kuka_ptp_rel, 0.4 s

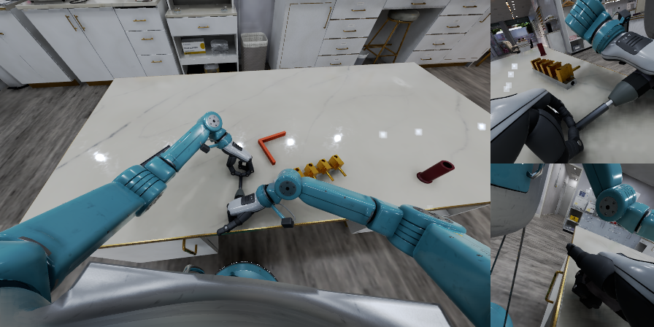R joints 51 26 -77 103 83 -51 -25, 290 50 -3, -36 17 -92, 1 98 18, 0, tips 67 95 79, 22 32 69, 5 30 67. L joints 53 9 -37 58 75 -92 -50, 470 54 -3, -45 -4 -89, -8 100 0, 0, tips 18 -41 105, 20 -54 107, 7 -45 62. Torso joints 250. Base. Camera 163 7 533, 57 6 -82, 10 -100 0

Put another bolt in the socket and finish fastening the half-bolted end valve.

; hold
